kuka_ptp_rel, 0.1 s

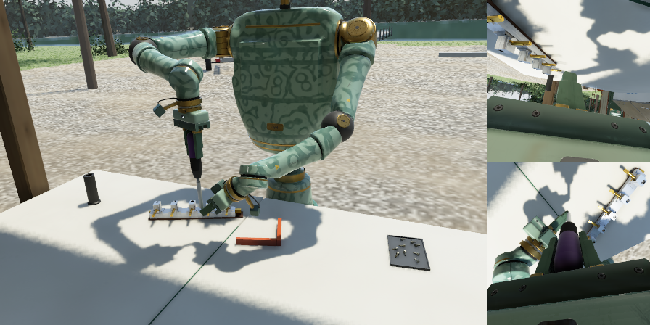R joints 92 30 -99 95 116 -94 118, 471 -118 281, 1 3 -100, -41 -91 -3, 32. L joints 44 3 -61 51 103 -57 122, 471 -100 101, 0 -77 -63, 100 -1 0, 0. Torso joints 433. Base. Camera 1300 437 618, -84 -41 -35, -42 91 -4

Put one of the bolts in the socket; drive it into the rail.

R: GRIP(0.0)
